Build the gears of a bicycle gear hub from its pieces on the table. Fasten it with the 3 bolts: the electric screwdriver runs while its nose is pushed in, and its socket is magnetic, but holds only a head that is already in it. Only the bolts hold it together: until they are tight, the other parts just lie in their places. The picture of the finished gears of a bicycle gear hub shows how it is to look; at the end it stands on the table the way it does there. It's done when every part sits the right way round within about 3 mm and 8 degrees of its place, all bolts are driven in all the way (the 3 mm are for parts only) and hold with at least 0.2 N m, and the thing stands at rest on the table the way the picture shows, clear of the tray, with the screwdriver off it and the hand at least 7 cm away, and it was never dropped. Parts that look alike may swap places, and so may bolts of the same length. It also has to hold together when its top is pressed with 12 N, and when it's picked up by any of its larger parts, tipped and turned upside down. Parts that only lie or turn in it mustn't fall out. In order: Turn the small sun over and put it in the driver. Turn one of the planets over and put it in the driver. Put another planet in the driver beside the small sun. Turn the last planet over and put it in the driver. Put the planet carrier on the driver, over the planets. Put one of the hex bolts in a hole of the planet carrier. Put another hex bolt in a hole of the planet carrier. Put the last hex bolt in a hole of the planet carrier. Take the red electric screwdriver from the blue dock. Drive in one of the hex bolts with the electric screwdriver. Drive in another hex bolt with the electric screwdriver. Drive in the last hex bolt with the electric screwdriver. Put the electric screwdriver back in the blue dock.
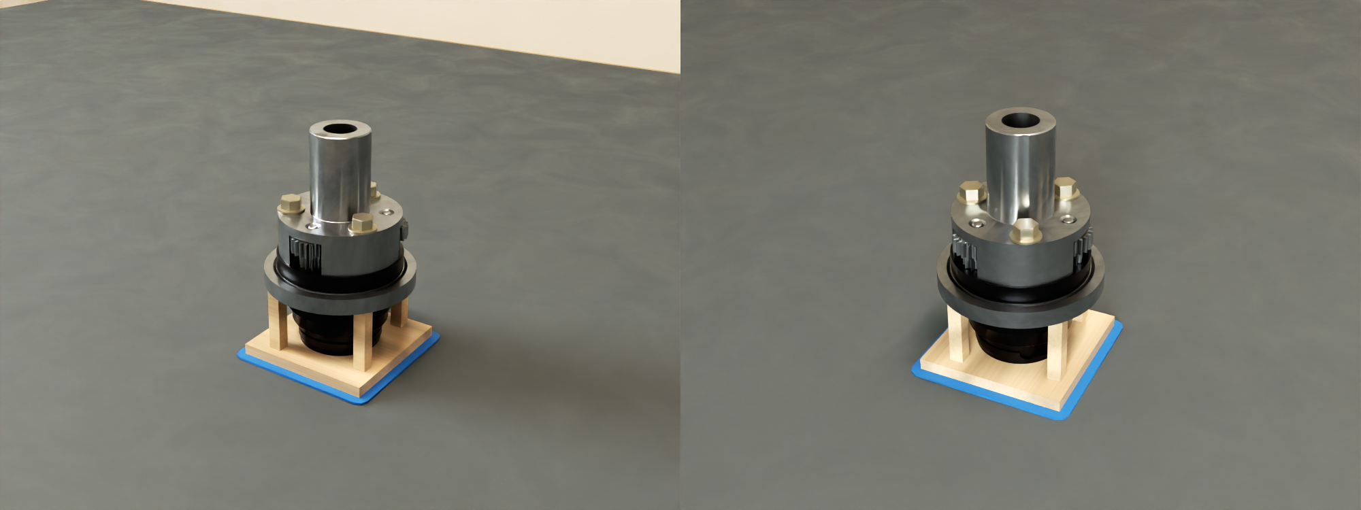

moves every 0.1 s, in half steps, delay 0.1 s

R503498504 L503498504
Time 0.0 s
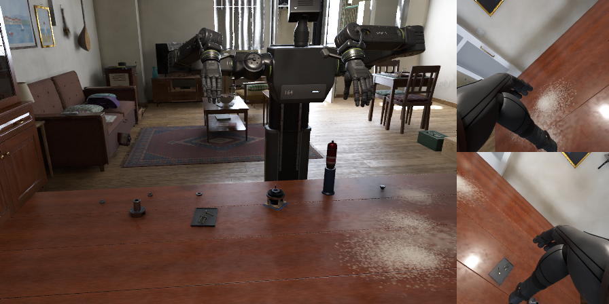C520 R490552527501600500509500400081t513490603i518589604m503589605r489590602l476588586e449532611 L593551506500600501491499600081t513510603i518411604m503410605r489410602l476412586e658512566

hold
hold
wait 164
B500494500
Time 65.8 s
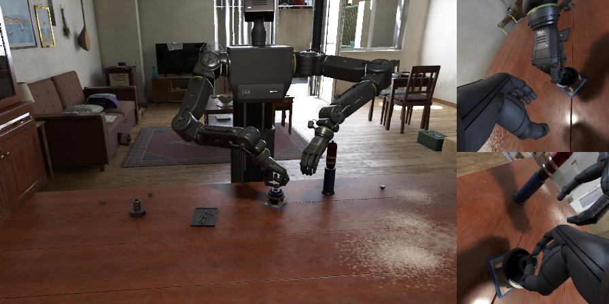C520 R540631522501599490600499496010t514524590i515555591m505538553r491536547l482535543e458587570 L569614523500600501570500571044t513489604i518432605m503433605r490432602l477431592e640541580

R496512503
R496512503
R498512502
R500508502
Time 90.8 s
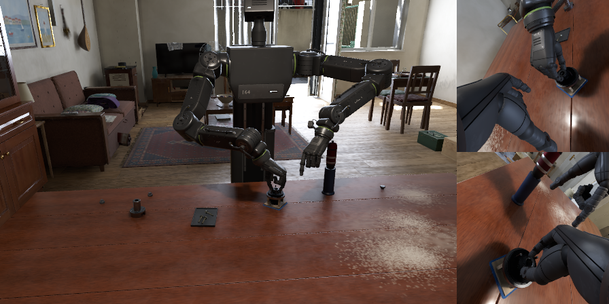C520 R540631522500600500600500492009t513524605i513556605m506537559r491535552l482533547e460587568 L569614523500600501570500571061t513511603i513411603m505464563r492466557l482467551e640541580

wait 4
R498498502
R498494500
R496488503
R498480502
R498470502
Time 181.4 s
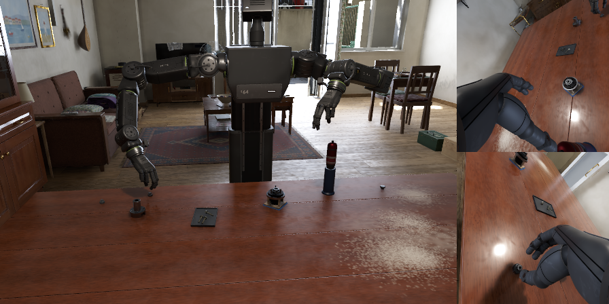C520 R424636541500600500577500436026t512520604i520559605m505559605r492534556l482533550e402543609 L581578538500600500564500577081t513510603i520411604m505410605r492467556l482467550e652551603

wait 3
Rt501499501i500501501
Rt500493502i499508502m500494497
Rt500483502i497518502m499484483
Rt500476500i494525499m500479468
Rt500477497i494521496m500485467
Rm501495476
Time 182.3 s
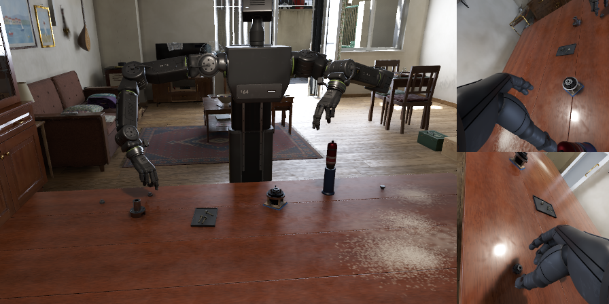C520 R424636541500600500577500436042t512505606i517577607m504542587r492534556l482533550e402543609 L581578538500600500564500577081t513510603i520411604m505410605r492467556l482467550e652551603

Rt500492498m501498490
Rm500500495
hold
hold
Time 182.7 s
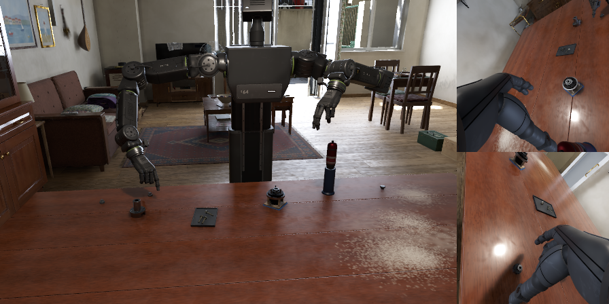C520 R424636541500600500577500436061t512489603i513589604m505536564r492534556l482533550e402543609 L581578538500600500564500577081t513510603i520411604m505410605r492467556l482467550e652551603

Rm500500499
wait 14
Rt500501500i499499501
Rt500506502i499488502
Rt500511501i499482501
Rt500515501i500486501
Ri500489500
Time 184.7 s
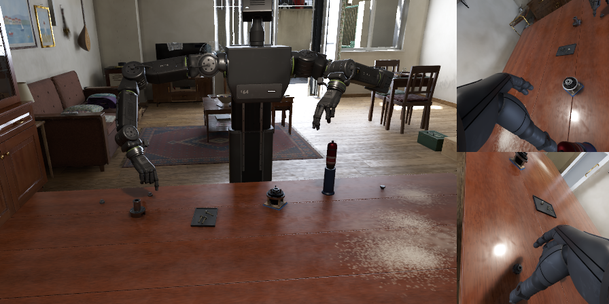C520 R424636541500600500577500436050t512495605i512577605m505536562r492534556l482533550e402543609 L581578538500600500564500577081t513510603i520411604m505410605r492467556l482467550e652551603

Rt500510499i500488500
Rt500511500i500488500
Rt500511500i500488500
Rt500511500i500494500
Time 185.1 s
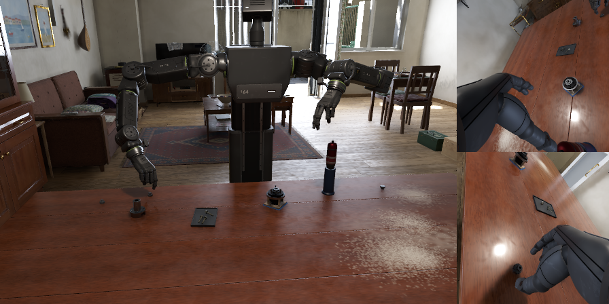C520 R424636541500600500577500436027t512510604i512563605m505536562r492534556l482533550e402543609 L581578538500600500564500577081t513510603i520411604m505410605r492467556l482467550e652551603

Rt500509500i500494500
Rt500502500
Rt501506498i502488497m500500499r500500499l500500499
Rt502517495i504480493m500500498r500500497l500500498
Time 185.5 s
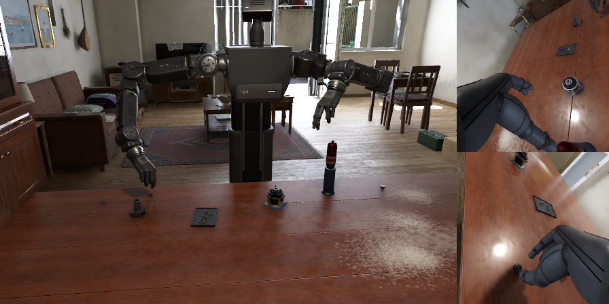C520 R424636541500600500577500436013t513520605i512555606m505536562r492534556l482533550e402543609 L581578538500600500564500577081t513510603i520411604m505410605r492467556l482467550e652551603

Rt503526491i505475488m500500497
Ri503483491m500500497l501500498
R501500504t499494503i497514505m500500502r500500502l500500501
R498500502m500500502r500500502
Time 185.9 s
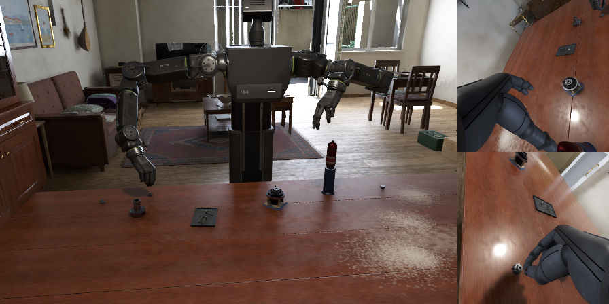C520 R424636541500600500577500436000t513532602i515539601m505536559r492534553l482533548e402543609 L581578538500600500564500577081t513510603i520411604m505410605r492467556l482467550e652551603

R500502502
R500502502i499505501m500500501r500500501l500500501
R500504502
Rt500499500
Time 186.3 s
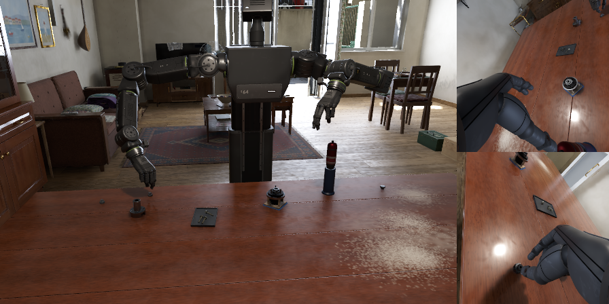C520 R424637541500600500577500436006t513526604i513552606m505536562r492533555l482533549e402544609 L581578538500600500564500577081t513510603i520411604m505410605r492467556l482467550e652551603

R500504502500500498500
hold
R500504502
hold
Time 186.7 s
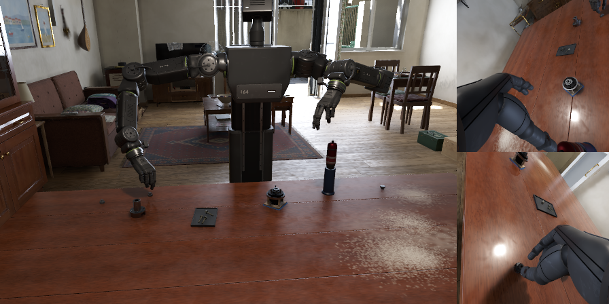C520 R424637541501600500577499436007t513525604i513553606m505536562r492533555l482533550e402544609 L581578538500600500564500577081t513510603i520411604m505410605r492467556l482467550e652551603

R500502502
R500502500
R500504502
hold
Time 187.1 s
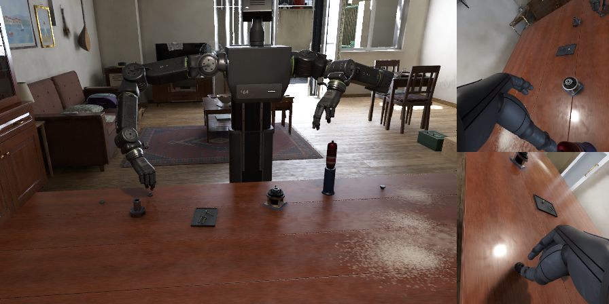C520 R424638541501600500577499436007t513525604i513553606m505536562r492533555l482533550e402545608 L581578538500600500564500577081t513510603i520411604m505410605r492467556l482467550e652551603

R501504504
R500506502
R500512502
R500516502
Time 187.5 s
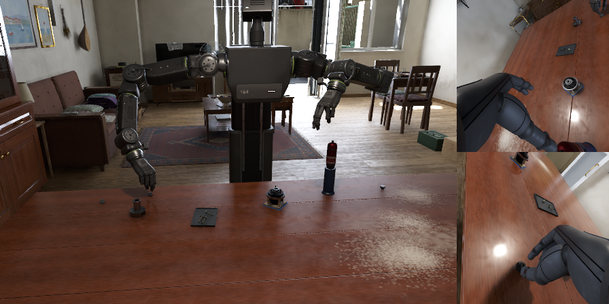C520 R424639541501600500577499436007t513525604i513553606m505536562r492533555l482533550e402546608 L581578538500600500564500577081t513510603i520411604m505410605r492467556l482467550e652551603

R500518502
R500518502
R500514502
R500510502
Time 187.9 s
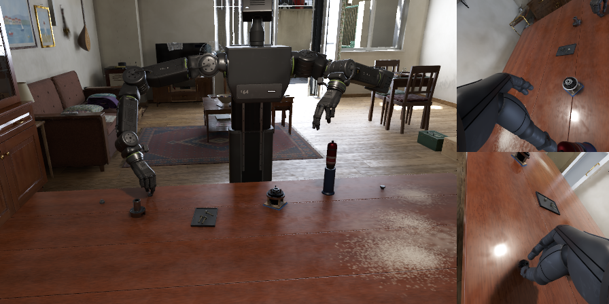C520 R424642541501600500577499436007t513525604i513553606m505536562r492533555l482533550e403549608 L581578538500600500564500577081t513510603i520411604m505410605r492467556l482467550e652551603

hold
hold
hold
hold
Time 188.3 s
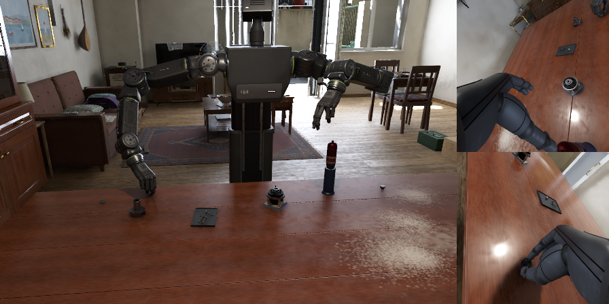C520 R424643541501600500577499436007t513525604i513553605m505536562r492533555l482533550e403550608 L581578538500600500564500577081t513510603i520411604m505410605r492467556l482467550e652551603

hold
Ri500501500
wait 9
R502500500500498500500
hold
R502498500498498502500
R502498500
hold
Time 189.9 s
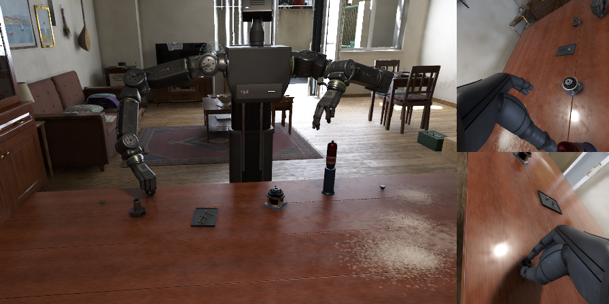C520 R424643540500600499577499437007t513525604i513553605m505536562r492533555l482533550e403550608 L581578538500600500564500577081t513510603i520411604m505410605r492467556l482467550e652551603

R500498502500500500500
hold
R500498502
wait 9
R502498502500502500500
R502500502
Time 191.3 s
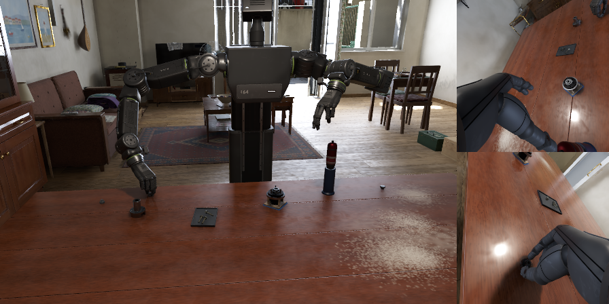C520 R424643540500600499577499437007t513525604i513553605m505536562r492533555l482533550e403550608 L581578538500600500564500577081t513510603i520411604m505410605r492467556l482467550e652551603

R502500502500504500500
hold
hold
hold
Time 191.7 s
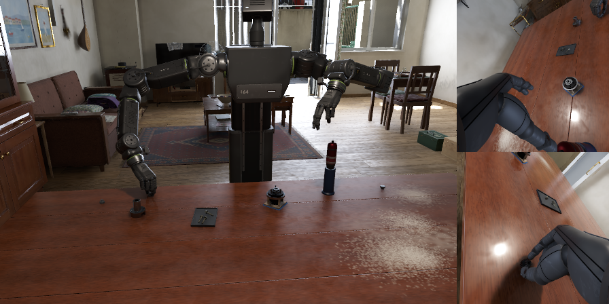C520 R424644540500600500576499435007t513525604i513553605m505536562r492533555l482533550e403550608 L581578538500600500564500577081t513510603i520411604m505410605r492467556l482467550e652551603

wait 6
Rt500501500
hold
hold
hold
Ri500495500
hold
Ri501494500
Rt500503499i500497499
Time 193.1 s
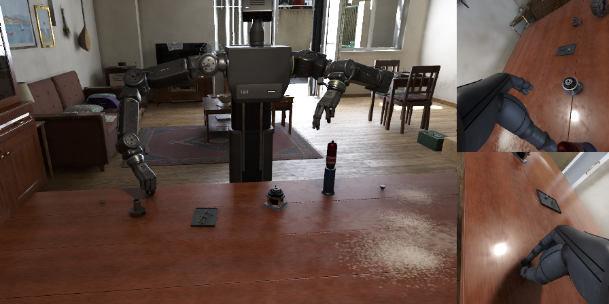C520 R424643540500600500576499435005t513525605i513550606m505536562r492533555l482533550e403550608 L581578538500600500564500577081t513510603i520411604m505410605r492467556l482467550e652551603

Rt501507498i501494497m500500498r500501498l500500499
Ri501495498m500500497r500500497l500500498
Ri501495499l501500498
Rm500500497r500500498l501500498
Rt500505499r500500498l501500498
R500500502m500500497
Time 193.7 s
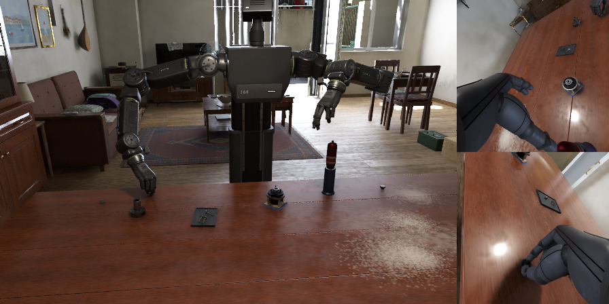C520 R424643540500600499576499435002t513527604i514547605m505536559r492534552l482533548e403550608 L581578538500600500564500577081t513510603i520411604m505410605r492467556l482467550e652551603

Rr500501498l500500498
Rl500501499
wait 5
Rl500500499
hold
hold
Rt501505499
hold
R500496502
R498492502
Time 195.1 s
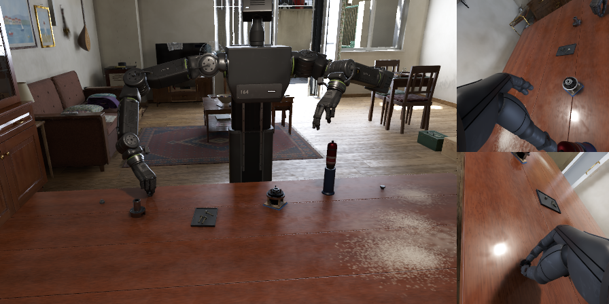C520 R424643540500600499576499435002t513527604i514547605m505537556r492535550l482534545e403550608 L581578538500600500564500577081t513510603i520411604m505410605r492467556l482467550e652551603

R498484502
R500474502
R502464502
R502456502
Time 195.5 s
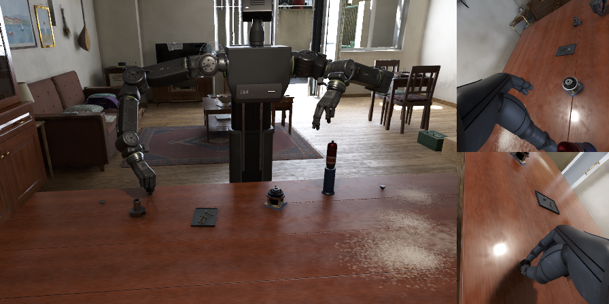C520 R424640540500600500576500435002t513528604i514547605m505537556r492535550l482534545e403547608 L581578538500600500564500577081t513510603i520411604m505410605r492467556l482467550e652551603

R503456504
R501460504
R501470504
R500478502
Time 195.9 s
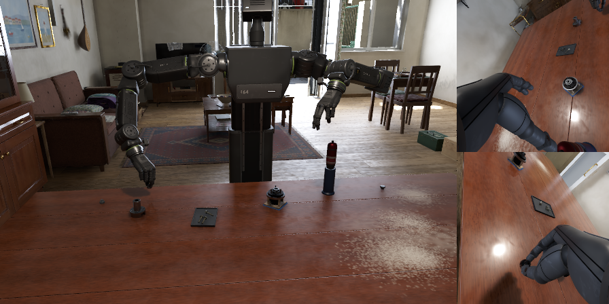C520 R424634540500600499576500435002t513528604i514547605m505537556r492535550l482534545e402542609 L581578538500600500564500577081t513510603i520411604m505410605r492467556l482467550e652551603

hold
hold
hold
hold
hold
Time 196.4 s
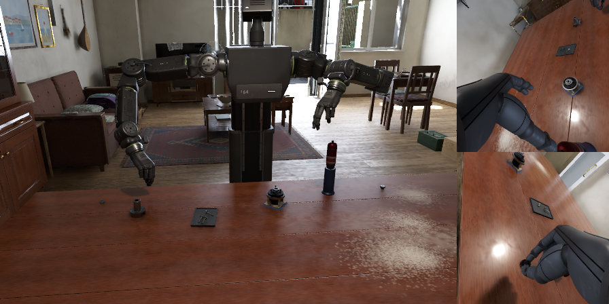C520 R424632540500600500576499435002t513528604i514547605m505537556r492535550l482534545e402540609 L581578538500600500564500577081t513510603i520411604m505410605r492467556l482467550e652551603

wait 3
B500496500
B500485500
B500471500
B500459499
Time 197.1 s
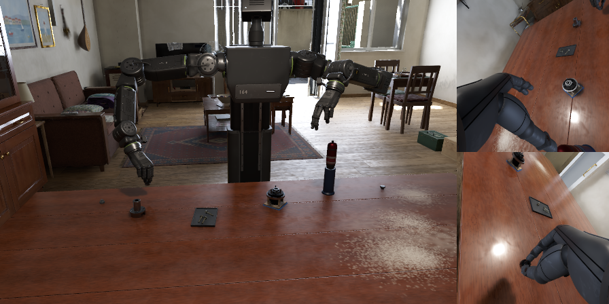C520 R419632540499600499576500435002t513528604i514547605m505537556r492535550l482534545e395540609 L576578537499600500564501577081t513510603i520411604m505410605r492467556l482467550e645551602

B500451499
R494502501 B500447499
B500447500
B500453500
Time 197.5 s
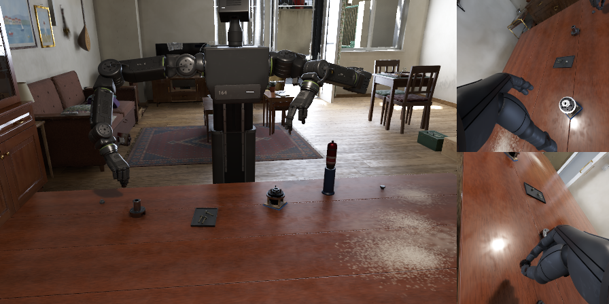C520 R398633538500600500576499435002t513528604i514547605m505537556r492535550l482534545e379540607 L555578535500600500564500577081t513510603i520411604m505410605r492467556l482467550e629551600

L507500503500500500500 B499462500
Ri501495498 B499474499
B500488500
hold
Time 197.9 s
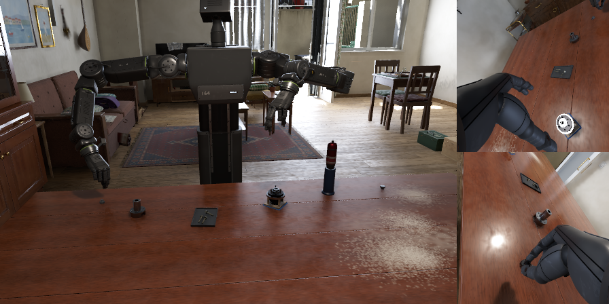C520 R383633537501600500576499435002t513528604i514547605m505537556r492535550l482534545e362540606 L540577534500600500564500577081t513510603i520411604m505410605r492467556l482467550e612550599

Rm500501499
L502500502
hold
hold
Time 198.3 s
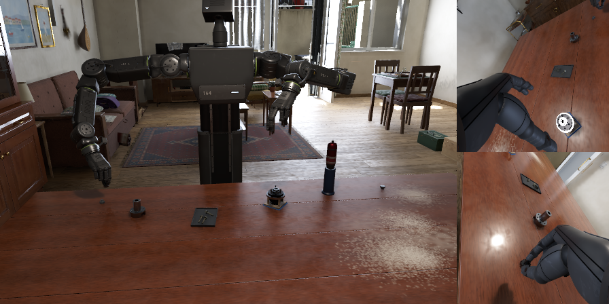C520 R384632537500600499576500435002t513527604i514547605m505537555r492535550l482534545e362540606 L541578534500600500564500577081t513510603i520411604m505410605r492467556l482467550e612551599

hold
hold
hold
hold
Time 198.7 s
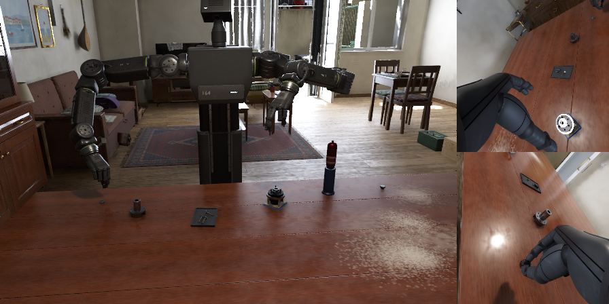C520 R384632537500600500576499435002t513527604i514547605m505538555r492535550l482534545e362540606 L540578534500600500564500577081t513510603i520411604m505410605r492467556l482467550e612551599

hold
hold
hold
hold
hold
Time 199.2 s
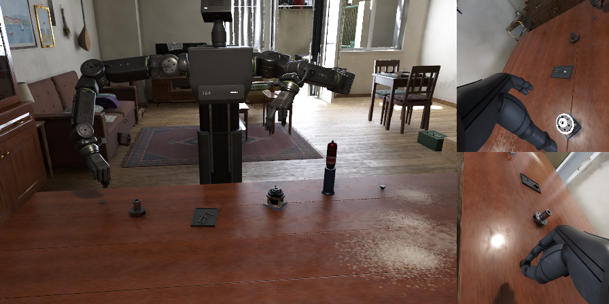C520 R384632537500600500576499435002t513527604i514547605m505538555r492535550l482534545e362540606 L541578534500600500564500577081t513510603i520411604m505410605r492467556l482467550e612551599

hold
hold
hold
Rt501506499
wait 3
Ri500495498
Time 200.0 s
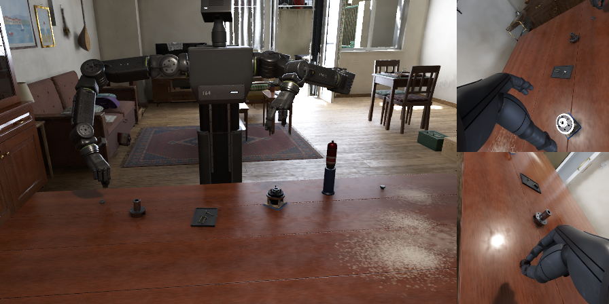C520 R384632537500600500576499435002t513528605i514547605m505538555r492535550l482534545e362540606 L541578534500600500564500577081t513510603i520411604m505410605r492467556l482467550e612551599

hold
hold
Rt501505498
hold
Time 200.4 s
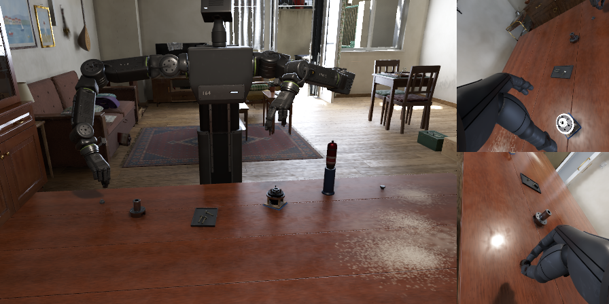C520 R384632537500600500576499435002t513528605i513547605m505538555r492535550l482534545e362540606 L541578534500600500564500577081t513510603i520411604m505410605r492467556l482467550e612551599

hold
hold
Ri501496499
hold
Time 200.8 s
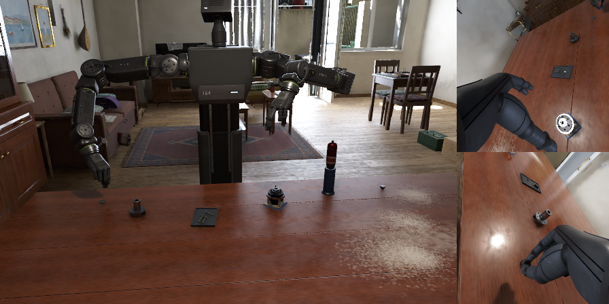C520 R384632537500600500576499435002t513528604i514547605m505538555r492535550l482534545e362540606 L541578534500600500564500577081t513510603i520411604m505410605r492467556l482467550e612551599

hold
Ri500495498
hold
hold
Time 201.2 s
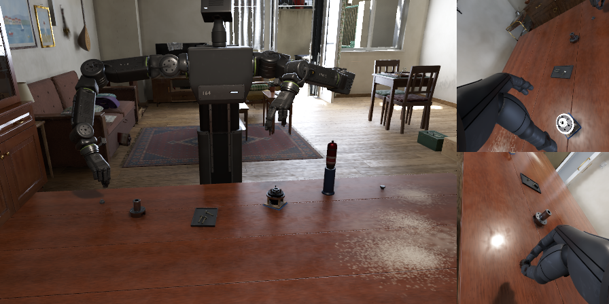C520 R384632537500600500576499435002t513528604i514548605m505538555r492535550l482534545e362540606 L541578534500600500564500577081t513510603i520411604m505410605r492467556l482467550e612551599

hold
hold
Rt500505499
hold
hold
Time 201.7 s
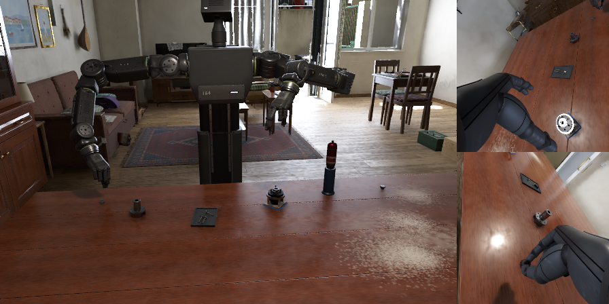C520 R384632537500600500576499435002t513528604i513548605m505538555r492535550l482534545e362540606 L541578534500600500564500577081t513510603i520411604m505410605r492467556l482467550e612551599

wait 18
Lt500494501i500505501m500503500
R508496501502502500500 L500500500501500504500t500488501i500513501m500509500
R516492499506506497500t500505499 L498502498501498508500t500485501i500516501m500513500
R530486495511512494500 L493506497501496516500t500487500i500514500m500513500
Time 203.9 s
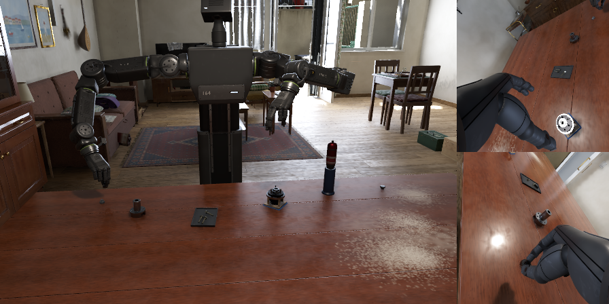C520 R384632537500600500576500435002t513528604i513548605m505538555r492535550l482534545e362540606 L540578534500600500564500577077t513504604i520417605m505414605r492467556l482467550e612551599

R543482493519518491500 L489508496502494526500t500488500i500513500m500513500
R559476492524522488500 L485512494504492534500t500487500i500512500m500512500
R570472492528526485500t500506498i501496499 L481512493505492540500t500492500i500505500m500512500
R575470489532530482500 L480514491505490544500t500495500i500505500m500505500
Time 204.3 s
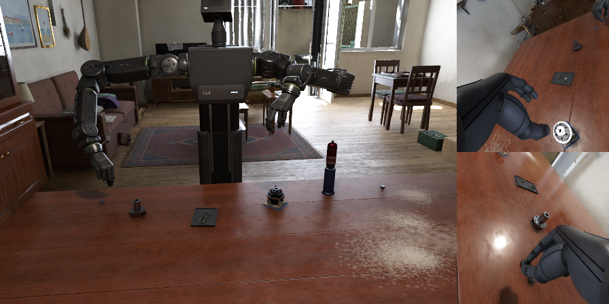C520 R390630536505600509570502429002t513528604i513547605m505538555r492535550l482534545e362541605 L538579533488599502561506579043t513488605i520435605m505431605r492467556l482467550e612552601

R579470487533532482500 L480514489506490546500t500497500m500505500
R581470484533532482500t500504499 L478516490506490548500t500495499m500502500
R585468486533532482500i501494498 L476516490506490548500t501484496i499508498m500507498r500500498l500500498
R583470486532532482500t501504499 L474516492504490548500t502476492i499512497m500511496l501500498
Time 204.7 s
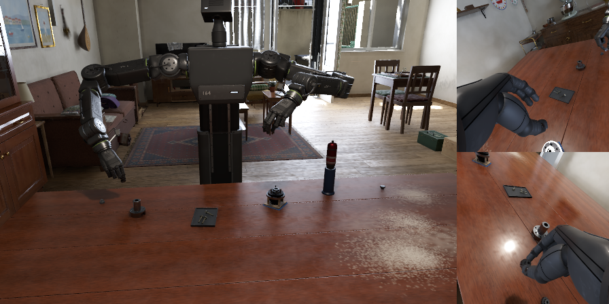C520 R403625534517595524558510419002t512529604i514548605m505538555r492535550l482534545e363545603 L534581531464593504554518582030t513482604i520440605m505438605r492467556l482467550e612555604

R583470488533532482500 L475516494504488548500t500504501i500498501m500499501r500499500l500500501
R582472490533532482500 L475516494506488548500r500500501
R582472490533532482500i500495499 L477518494506490546500
R582472490533532482500 L476520492506490546500r500500501
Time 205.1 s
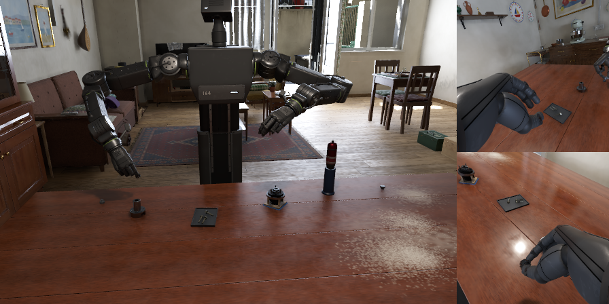C520 R417620532532587537545521413002t513528604i514548605m505538555r492535550l482534545e365551600 L529583530440580504543528586021t513475603i520442605m505441605r492466555l482467550e612560606

R582472492533532482500 L476520490506490546500
R582472492533532482500 L476520490506488548500
R580470493533532482500i501495498 L474518490506488548500
R582470490532532482500 L474520492506488548500
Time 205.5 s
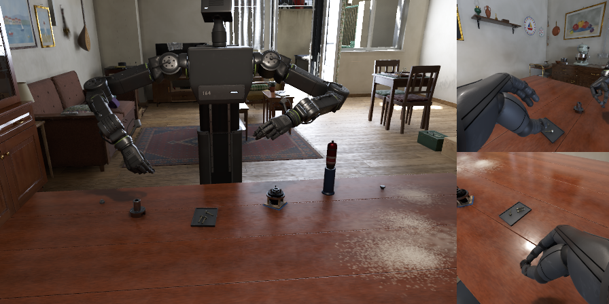C520 R431616531547575546532534411002t513528604i513548606m505537555r492535550l482534545e367557595 L524586528421562503530534589030t513482604i520440606m505439606r492466556l482467550e609568608

R581472488532532482500 L475520494506488546500
R582472490533532482500 L475522494506488546500
R582472490533532482500 L474522492504488546500e429592526
R582474490533532482500 L472520493504490548500
